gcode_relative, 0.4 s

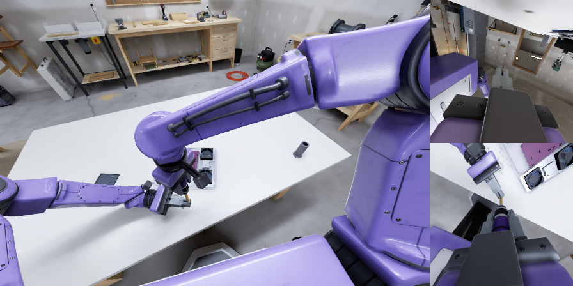R 325 34 262, 0 0 -100, 77 -64 0, 32. L 328 42 103, -33 -94 0, 94 -33 0, 3. Base. Camera 126 -17 655, 64 -15 -75, -22 -97 0

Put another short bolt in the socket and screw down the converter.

T1 G91 G1 X0.0 Y0.0 Z0.0 A0.0 B0.0 C0.0 S0.1
T2 G91 G1 X0.6 Y0.4 Z6.8 A0.0 B0.0 C0.0 S5.5
